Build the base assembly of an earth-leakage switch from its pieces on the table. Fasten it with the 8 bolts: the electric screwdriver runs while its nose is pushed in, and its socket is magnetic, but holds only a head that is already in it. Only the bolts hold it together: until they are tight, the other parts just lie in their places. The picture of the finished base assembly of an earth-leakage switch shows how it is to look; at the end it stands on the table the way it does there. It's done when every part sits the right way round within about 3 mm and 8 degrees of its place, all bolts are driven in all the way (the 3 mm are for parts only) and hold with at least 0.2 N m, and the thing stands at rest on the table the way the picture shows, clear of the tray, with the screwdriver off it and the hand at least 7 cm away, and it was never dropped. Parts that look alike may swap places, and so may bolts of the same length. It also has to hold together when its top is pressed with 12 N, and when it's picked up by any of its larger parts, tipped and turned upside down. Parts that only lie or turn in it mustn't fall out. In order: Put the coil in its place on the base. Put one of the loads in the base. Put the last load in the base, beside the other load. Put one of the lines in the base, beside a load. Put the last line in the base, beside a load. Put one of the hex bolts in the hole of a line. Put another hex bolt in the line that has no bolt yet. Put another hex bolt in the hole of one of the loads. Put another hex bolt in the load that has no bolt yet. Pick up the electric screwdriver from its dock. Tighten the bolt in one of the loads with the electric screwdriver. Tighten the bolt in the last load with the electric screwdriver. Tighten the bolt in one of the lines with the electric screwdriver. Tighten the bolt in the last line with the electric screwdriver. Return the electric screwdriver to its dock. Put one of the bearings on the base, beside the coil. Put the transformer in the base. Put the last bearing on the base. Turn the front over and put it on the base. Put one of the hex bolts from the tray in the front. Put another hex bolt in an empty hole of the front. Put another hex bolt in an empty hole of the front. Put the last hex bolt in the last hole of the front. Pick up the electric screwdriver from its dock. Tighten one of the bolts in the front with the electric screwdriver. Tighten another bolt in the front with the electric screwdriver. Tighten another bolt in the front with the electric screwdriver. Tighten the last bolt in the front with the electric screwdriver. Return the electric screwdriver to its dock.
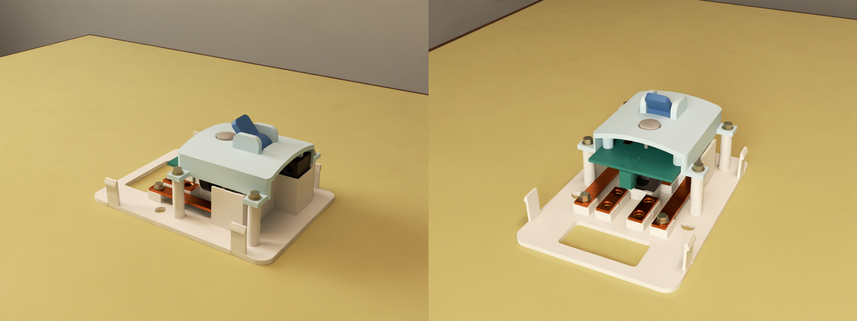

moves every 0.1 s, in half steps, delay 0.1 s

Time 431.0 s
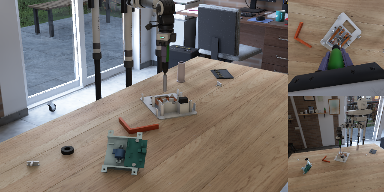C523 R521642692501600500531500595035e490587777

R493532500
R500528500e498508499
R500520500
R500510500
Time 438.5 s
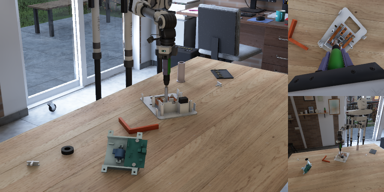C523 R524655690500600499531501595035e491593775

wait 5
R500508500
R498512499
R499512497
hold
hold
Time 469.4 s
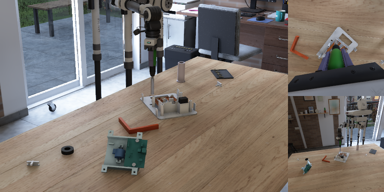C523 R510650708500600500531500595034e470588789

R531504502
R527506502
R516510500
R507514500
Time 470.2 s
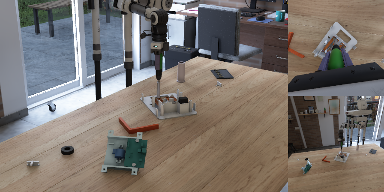C523 R516655708500600500531500595034e472591787

R492498498
R492498498
R492498498
R494498499e496492502
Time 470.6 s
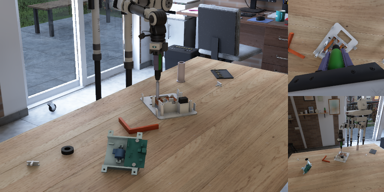C523 R515655707501600500531500595034e471591787

hold
R497496501
R502492501
R504486500
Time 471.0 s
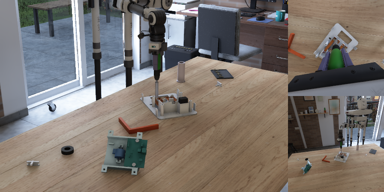C523 R514655708500600500531500595034e471590787

R506480501
R501480503
R490486501
R478492501
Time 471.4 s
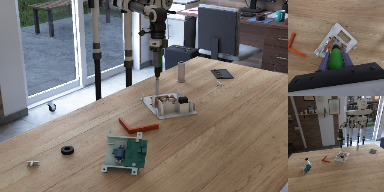C523 R514651708500600500531500595034e471588787

R471494502
R469494501
R474494501
R481494501
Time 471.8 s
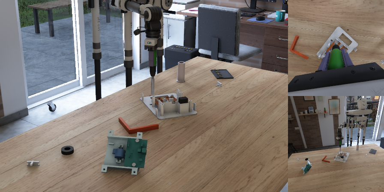C523 R508650708500600500531500595034e468588789

R490496501
hold
R500498500
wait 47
R503498499
R506500497
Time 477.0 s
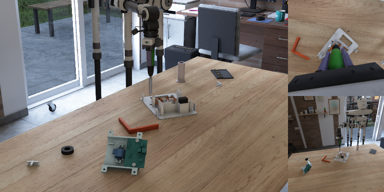C523 R506650708500600500531500595034e468588790

R509502496
R508502498
R508502498
R509502496498500499500
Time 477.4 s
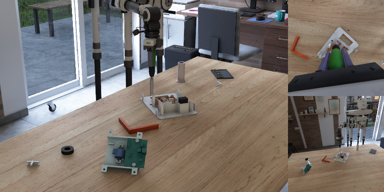C523 R508651707500600500531500595034e469589789

R509502496
R511502497
R508502498
R505506499
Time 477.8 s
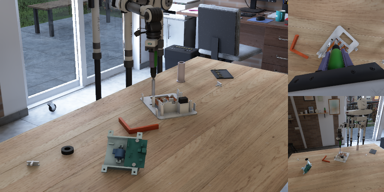C523 R510652706501600499531501595034e470590788

R503508499
R501508498
R500506500
R499504502
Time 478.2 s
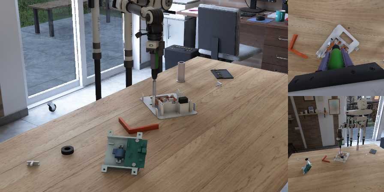C523 R511653706501600499531501595034e470591788

R499502502500490500500
R500502500500476500500
R500502500502466501500
R500502500502462501500e504498498
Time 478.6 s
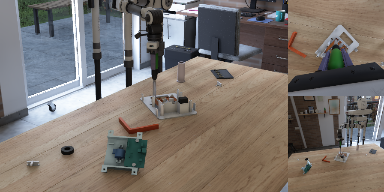C523 R511654706501600499520501598034e470592788

R498502499502462501500
R500500500500464500500
R500500500500464500500
R501500498500464500500
